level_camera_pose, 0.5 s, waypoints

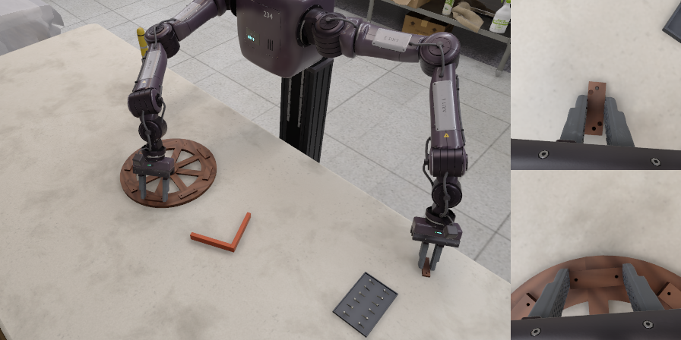R -313 953 857, -8 91 -40, -98 -1 17, 57. L 439 962 619, -9 91 -39, -98 0 22, 18. Base. Camera 1739, -1 70 71, 100 1 0
R422738464492591460402499517057 L610740405491591461402500522018 B500500500

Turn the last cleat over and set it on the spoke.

R422739464493591460402500517072 L610741405491591460402500522000
